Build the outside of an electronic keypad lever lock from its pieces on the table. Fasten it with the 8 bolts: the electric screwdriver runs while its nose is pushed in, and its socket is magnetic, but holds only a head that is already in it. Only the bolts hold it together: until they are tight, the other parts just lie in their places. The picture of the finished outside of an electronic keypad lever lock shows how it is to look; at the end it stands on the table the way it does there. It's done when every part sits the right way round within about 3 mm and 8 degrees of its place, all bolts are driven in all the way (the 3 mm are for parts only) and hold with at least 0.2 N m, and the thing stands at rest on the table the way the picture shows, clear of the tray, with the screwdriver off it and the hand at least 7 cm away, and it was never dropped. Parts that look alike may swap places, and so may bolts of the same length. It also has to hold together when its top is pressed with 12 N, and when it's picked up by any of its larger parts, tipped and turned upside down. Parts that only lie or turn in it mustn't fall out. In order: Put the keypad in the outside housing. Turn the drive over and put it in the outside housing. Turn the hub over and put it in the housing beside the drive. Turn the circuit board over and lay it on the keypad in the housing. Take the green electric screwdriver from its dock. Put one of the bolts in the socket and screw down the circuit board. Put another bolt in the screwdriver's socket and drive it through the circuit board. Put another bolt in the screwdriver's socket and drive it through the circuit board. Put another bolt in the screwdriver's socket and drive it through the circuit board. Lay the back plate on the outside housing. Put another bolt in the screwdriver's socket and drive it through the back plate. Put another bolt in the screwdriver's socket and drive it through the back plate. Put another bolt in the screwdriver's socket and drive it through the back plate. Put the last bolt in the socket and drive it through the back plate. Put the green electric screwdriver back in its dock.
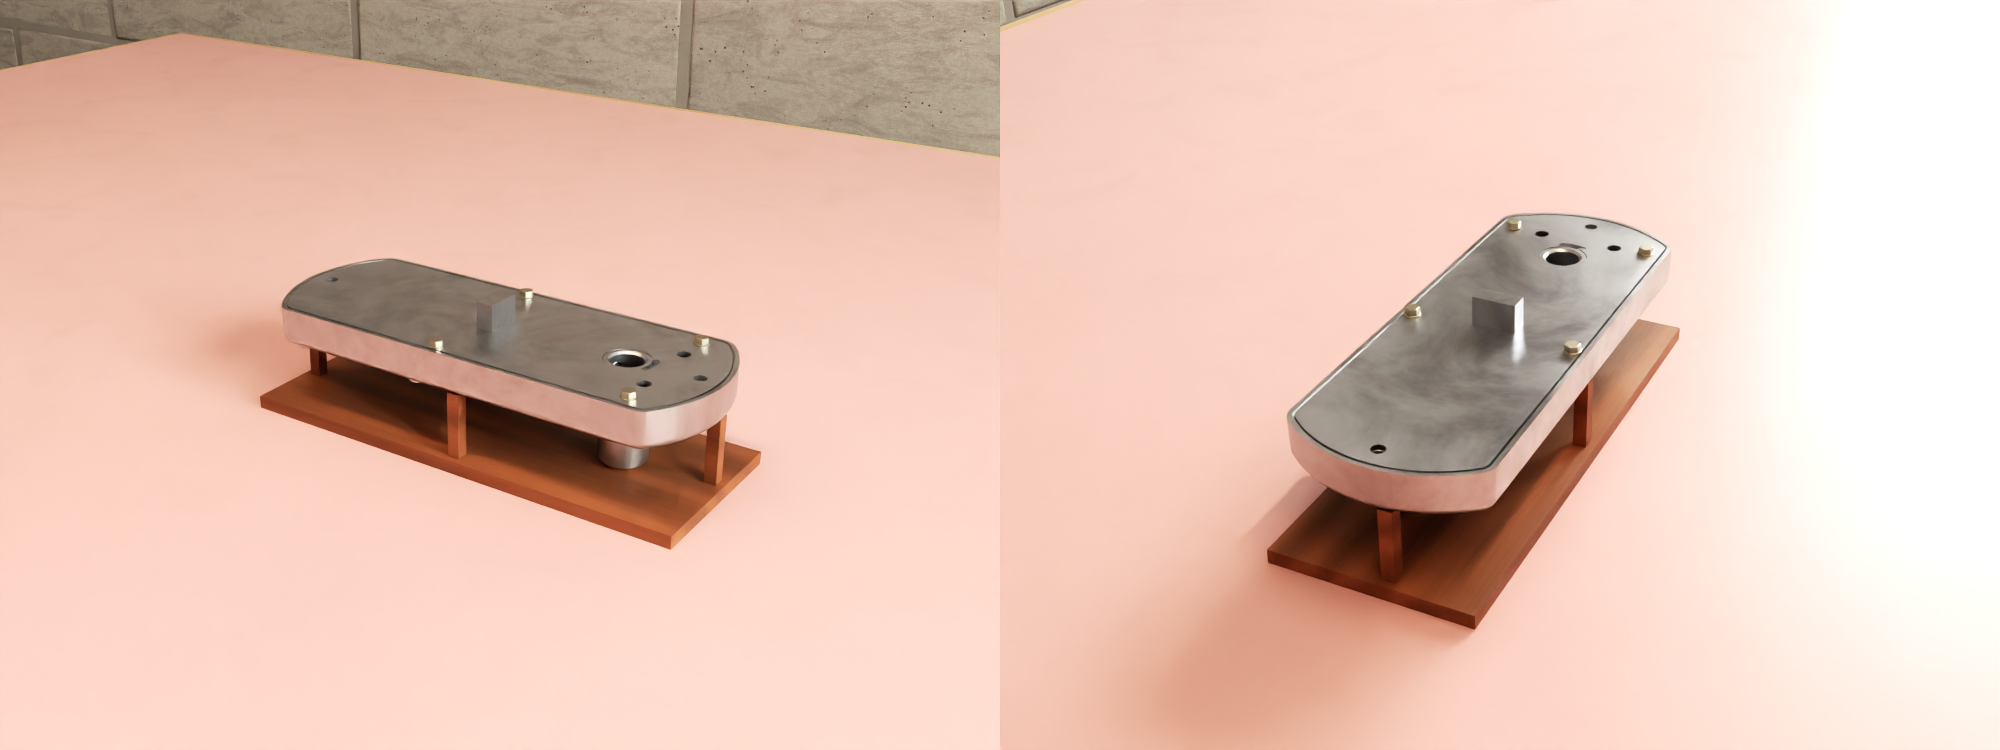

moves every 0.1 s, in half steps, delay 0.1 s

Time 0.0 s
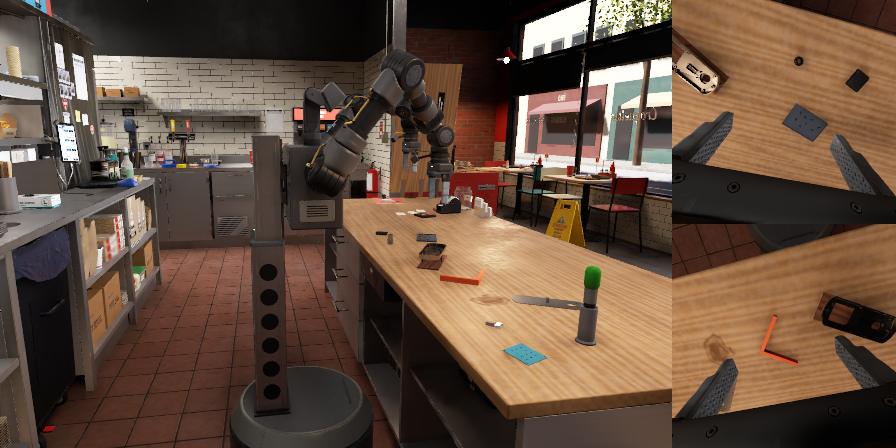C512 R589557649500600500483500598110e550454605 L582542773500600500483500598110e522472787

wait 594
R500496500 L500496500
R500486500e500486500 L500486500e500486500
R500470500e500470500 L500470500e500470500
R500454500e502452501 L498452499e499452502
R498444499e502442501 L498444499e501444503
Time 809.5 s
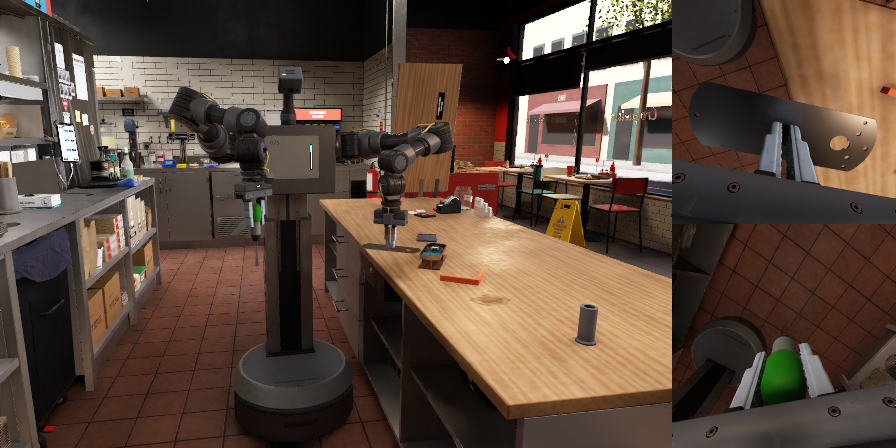C512 R445567585503600498446500416035e389480617 L550597644500600500594500466007e593504677

R554494505497490501500 L531498540499490502500 B500500550
R550498505499492502500 L528498536500492500500 B500500558
R545500504500492500500 L523498533501492498500 B500500565
R539498508500492500500 L518498533501492498500 B500500571
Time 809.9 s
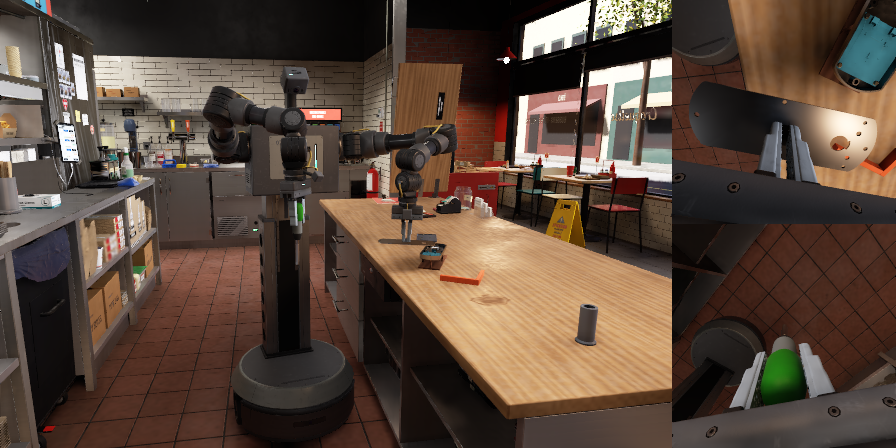C512 R477566588503600499465500406035e415480611 L567597668499600500599501487007e604505705

R534496509498492499500 L514498533498492499500 B500500576
R530496512498494499500 L511498529498494499500 B500500581
R526496512500496500500 L507498524500496500500 B500500583
R517496511500496500500 L504498518500496500500 B500500584
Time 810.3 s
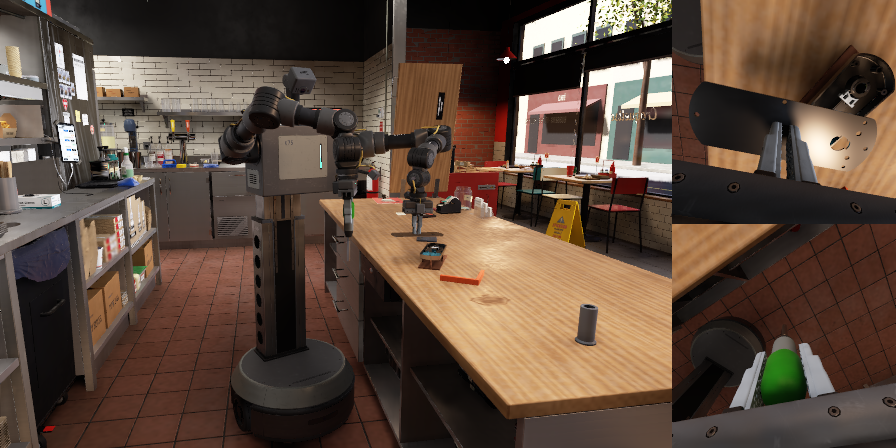C512 R516566601504600499491499400035e450481609 L581597702500600499599501514007e609506746

R506498506 L500498512 B500500584
R501498503 B500500582
R496496498 L496496498 B500500579
R491498495 L498496492 B500500577
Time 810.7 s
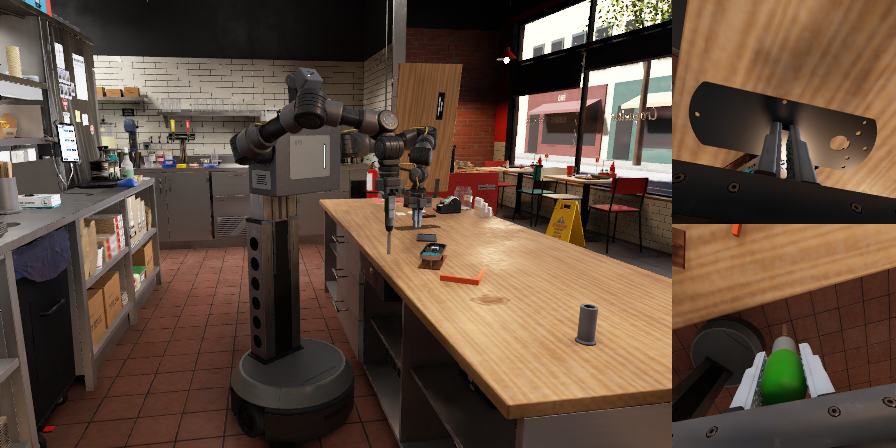C512 R548566622504600500517499401035e482481615 L586597736500600499592501539007e601506787

R487498491500502500500e488492493 L499498486500502500500 B500500571
R484498484500504500500 L499498481500504500500e505492475 B500500564
R479496477500506500500 L501496473501506498500 B500500555
R473496469501508498500 L503496465501508498500 B500500548
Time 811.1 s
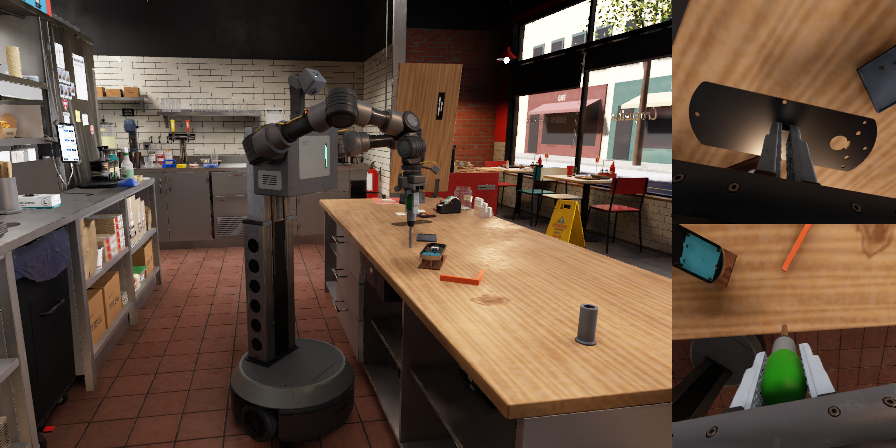C512 R567566641503600500534499406035e505480623 L583597760500600499584501555007e589506814

R471500466501508498500 L505498462500508500500 B500500538
R470498463502508501500 L507496458500508500500 B501500529
R469498460502510501500 L508496456500510500500 B501500518
R469498458500510500500 L507498454500510500500
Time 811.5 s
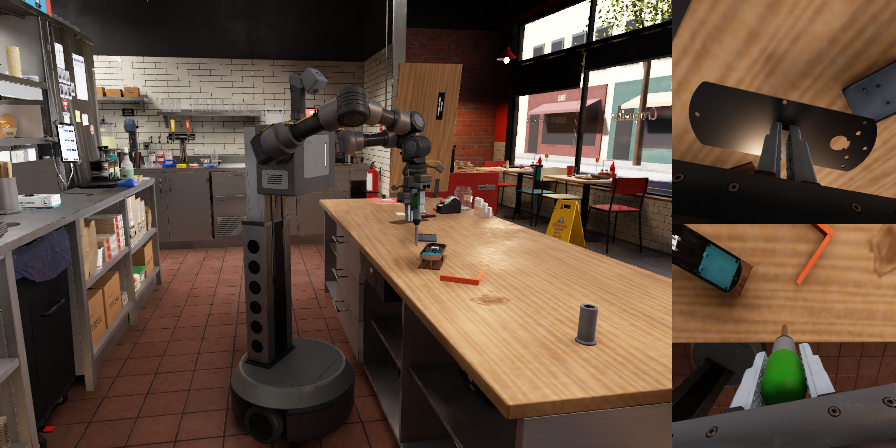C512 R572566647503600501539500408035e514479623 L582597766500600499581501559007e582505823

R467498457500510500500 L508498452500510500500
R469496465500508500500 L504496459501508498500
R479496477 L503496474
R490498492 L501498489500502500500
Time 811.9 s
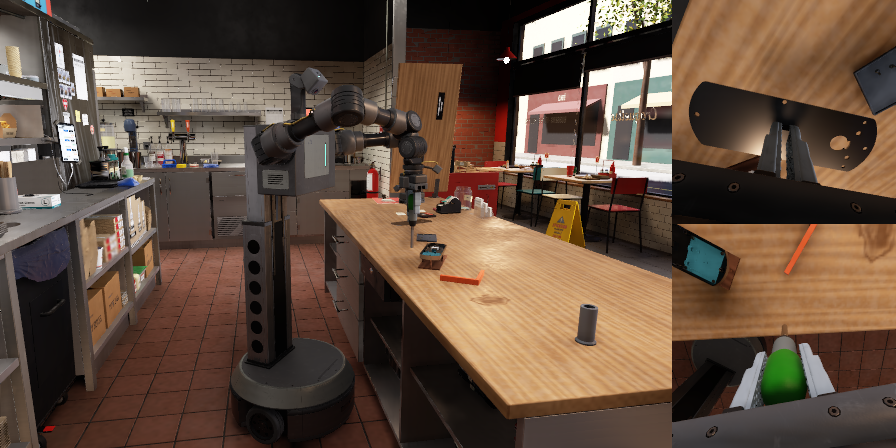C512 R566566639504600501533500406035e510479615 L584597759500600500584500554007e584504816

R497498501499502502500
L501500503
R497498501500500500500
R498498499
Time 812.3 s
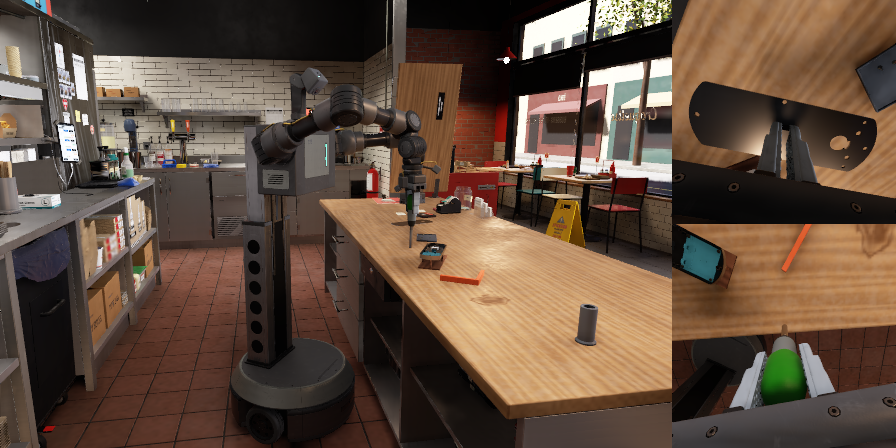C512 R566566639503600501532500405035e509479615 L584597758499600499585501553007e584504814

hold
hold
hold
hold
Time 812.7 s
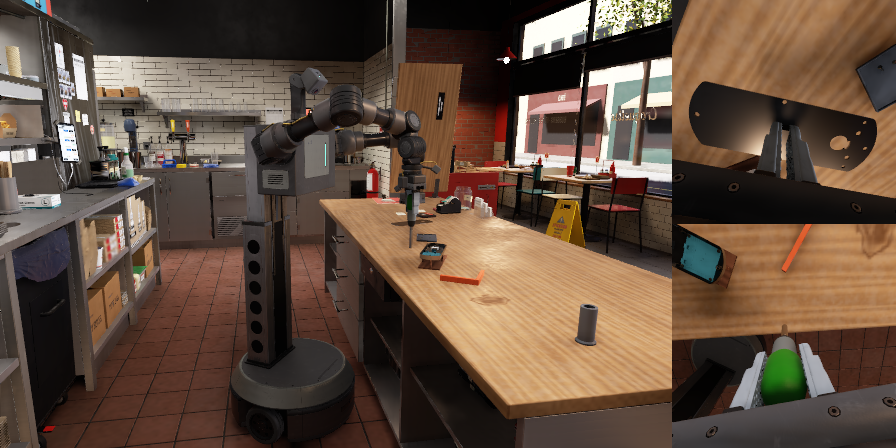C512 R566566639503600501533500406035e509479614 L584597758500600499585501553007e584505814

hold
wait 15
R492496498 L501498494500498500500
R485494494 L504498484500494500500
R470490488 L508498468500490500500
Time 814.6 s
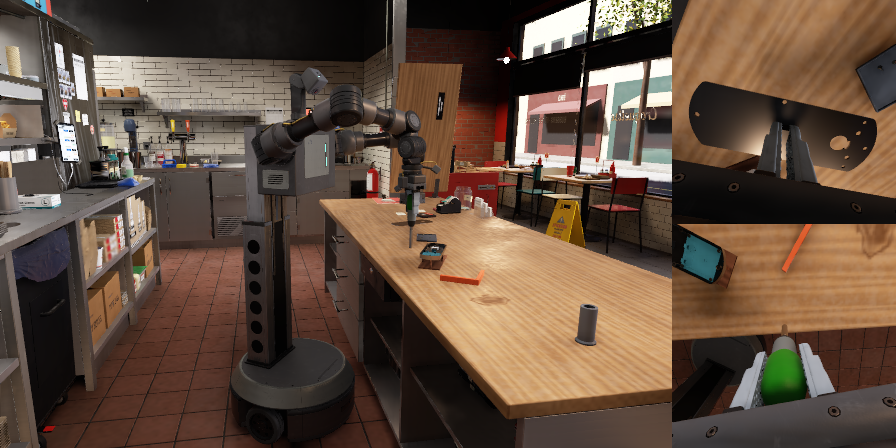C512 R565566639503600501533500406035e509479614 L584597758499600499584501554007e584505814

R453486481 L513500448501484498500
R433480472 L519502428501476498500
R418478466 L526504411501470498500
R410476464 L530504404500468500500
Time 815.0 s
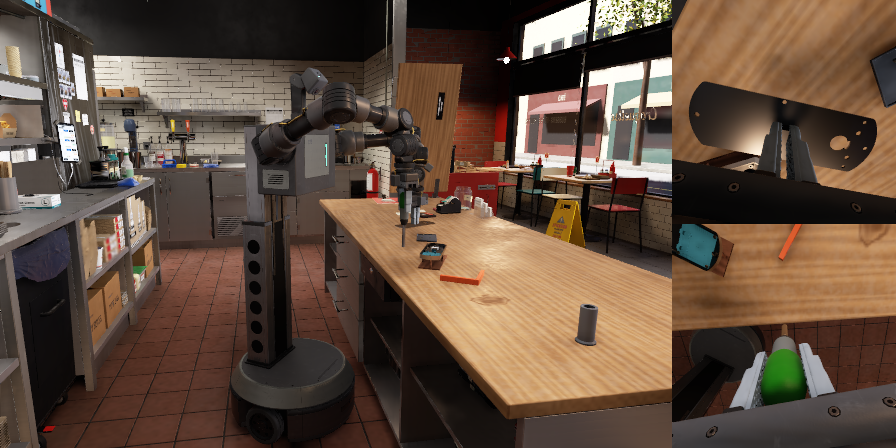C512 R557564636504600501533499406035e502477608 L587598748500600500578500562007e587505804

R407474465e420478449 L529504402500468500500
R411472467e418464462 L528502404499466497500
R413474468 L529504406499466497500
R417480468 L530504407499466497500
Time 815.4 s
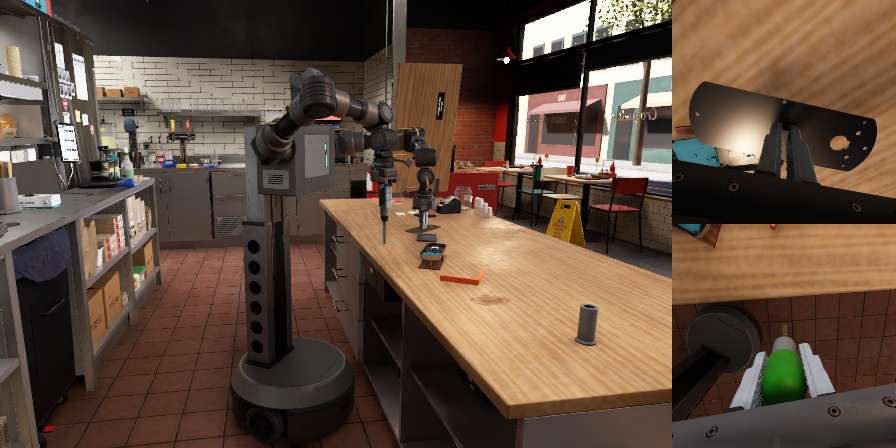C512 R540559629504600501533500406035e486473597 L593599729499600500562500578007e588507785

R427490471e430496469 L531504405500468500500
R445502476 L529508409501470498500
R461510483 L527514417501474498500
R477514492 L522520435499480497500
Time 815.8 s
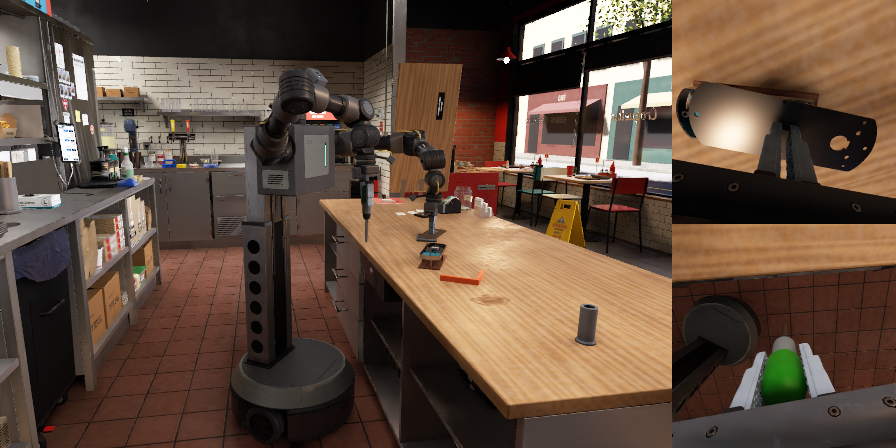C512 R525557623504600501533500406035e472471591 L599601711499600500543500590007e585511766

R489510499 L517524452498486499500
R497506501 L511522472
R501504503 L506514485
L503508495501500498500
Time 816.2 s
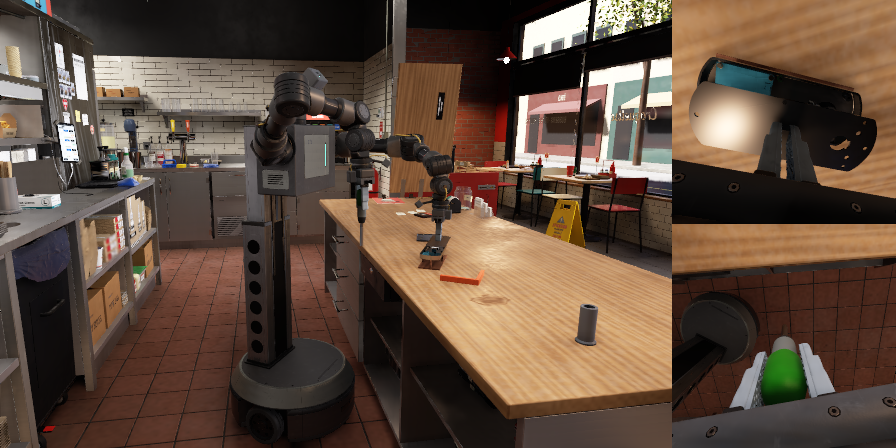C512 R522560622503600501533500406035e470473589 L602605700499600500533500594007e581515753

R499500502 L501504498
hold
hold
L500498500
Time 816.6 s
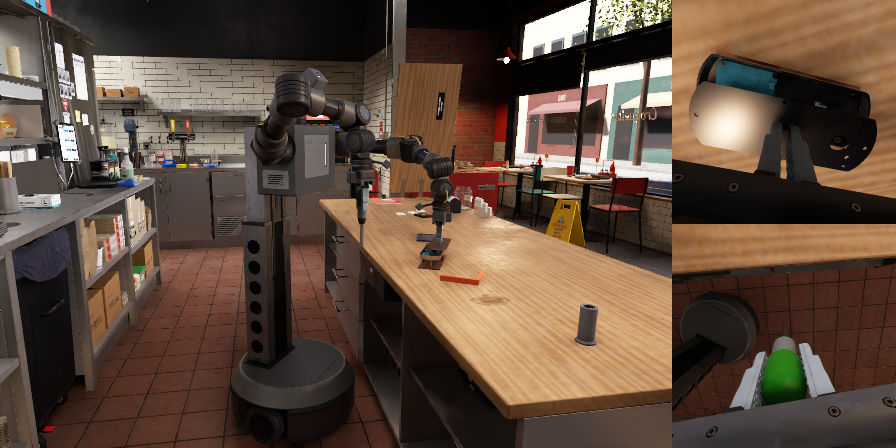C512 R523561622503600501533500406035e471473589 L603607699500600500533500594007e581516751

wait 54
L495500502501500503500e499494497
Re499496502 L486504504502500505500
L477512504503502506500
R500496500 L470516504504502509500
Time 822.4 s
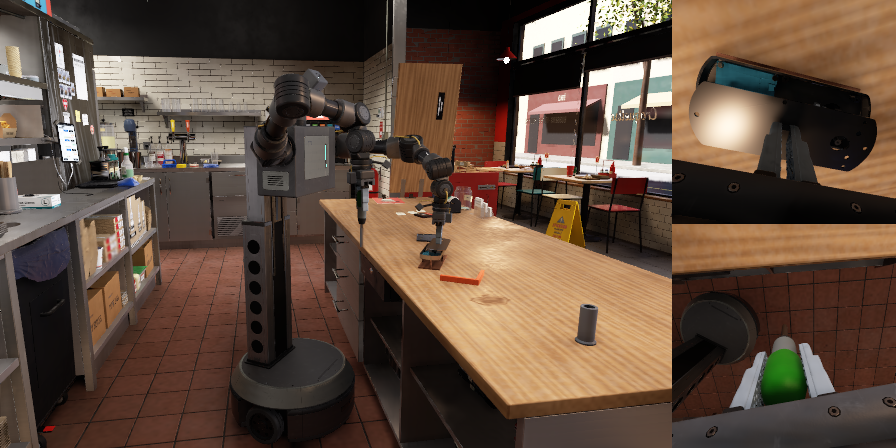C512 R522561622503600501533500406035e470474590 L602608699498600501533500594007e580516751

L472522505504502509500
L486516504
L495512502
L497508501
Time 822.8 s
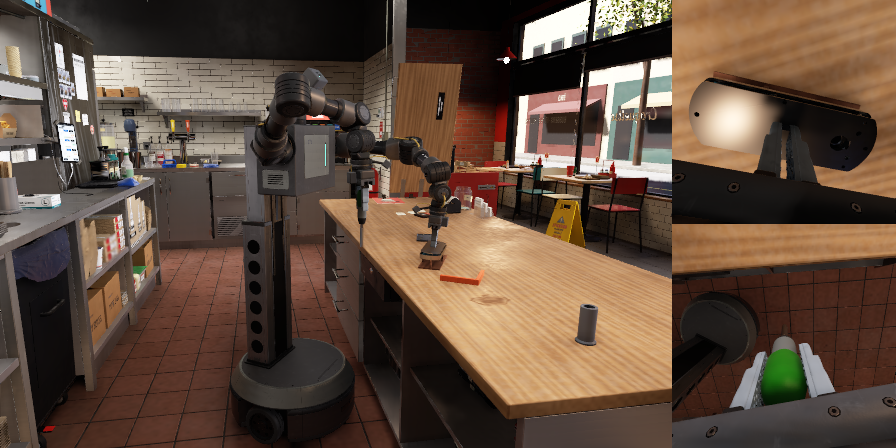C512 R523561622503600501533500406035e471473589 L597611700493600503534499594007e580518749

hold
L501500498
L503498499
L504498500
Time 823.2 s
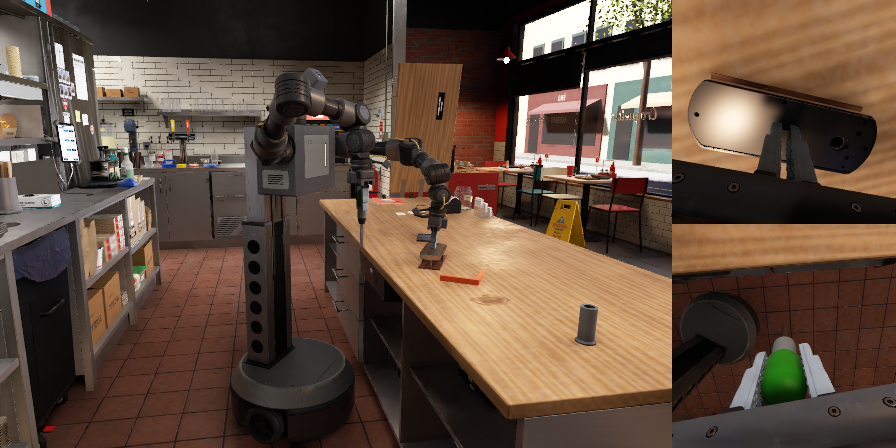C512 R523561622503600501533500406035e471473589 L597612700493600503534499594007e579519749

L504498502499500497500
hold
L502500501498500495500
L502500501497500494500
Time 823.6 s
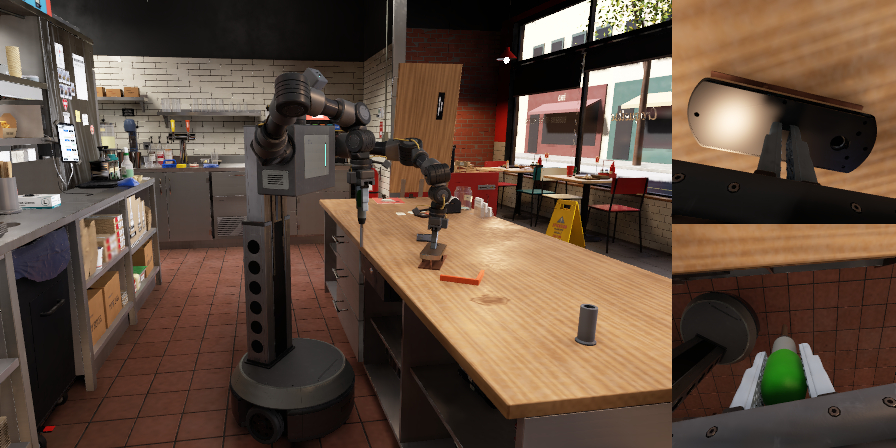C512 R522561622503600501533500406035e471473589 L597613700494600503534499594007e580519750

L502500501498500492500
L500500500498500495500
L500502500
L499502497499500497500
